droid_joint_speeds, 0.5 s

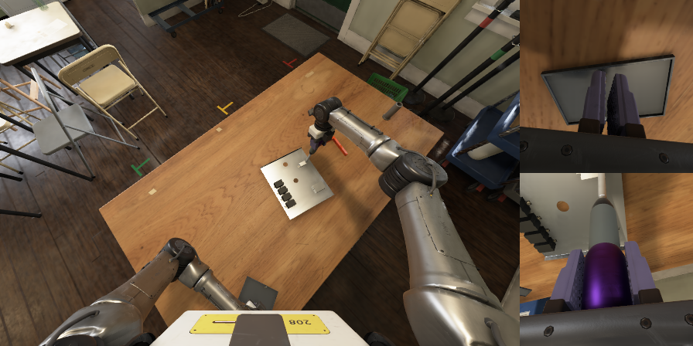R joints 65 26 -80 57 73 -89 2, 612 -254 221, -20 -9 -98, 47 -88 -2, 36. L joints 22 10 -128 109 14 -89 -94, -42 23 49, -4 4 -100, 67 74 0, 7. Torso joints 518. Base. Head 0 69. Camera 216 0 882, 36 0 -93, 0 -100 0

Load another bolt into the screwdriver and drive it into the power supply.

[0.07, 0.07, 0.05, 0.17, 0.03, -0.14, 0.07, 1.00, 0.00, 0.00, 0.00, 0.00, 0.00, 0.00, 0.00, 0.91, 0.000, 0.000, 0.000, 0.000, 0.00, 0.00]
